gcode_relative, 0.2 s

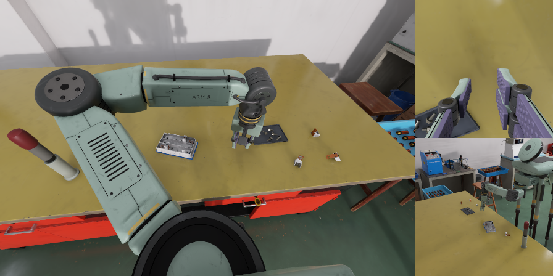R 572 -168 82, 12 -5 -99, 43 90 1, 31. Base. Camera 232 -8 542, 63 -7 -77, -11 -99 0

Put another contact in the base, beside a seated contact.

G91 G1 X-15.3 Y-38.6 Z-1.2 A-0.9 B-1.6 C-1.1 S30.8
